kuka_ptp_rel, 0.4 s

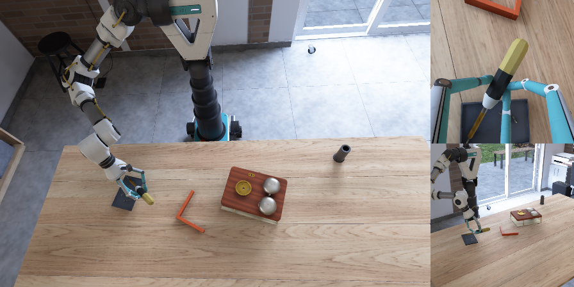R joints 27 53 -40 111 60 -67 82, 574 -245 810, 30 34 -89, 74 -68 -1, 19, tips 0 -24 199, 5 11 195, -3 11 195. Torso joints 396. Base. Camera 908 167 1808, -49 -9 -86, -2 100 -9

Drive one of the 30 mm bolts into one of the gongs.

GRIP(19.5)
SET_index({index_x -0.9, index_y -0.1, index_z 0.1})
